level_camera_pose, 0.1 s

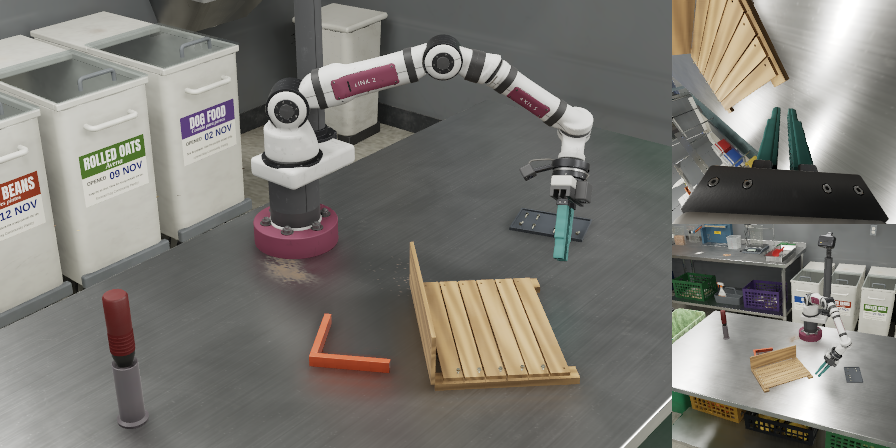R 387 894 1611, -17 79 -59, 51 58 63, 10. Camera 952, -1 45 89, 100 3 0
R597724653483579441551558563010

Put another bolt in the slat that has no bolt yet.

R598724659484582445564550557010
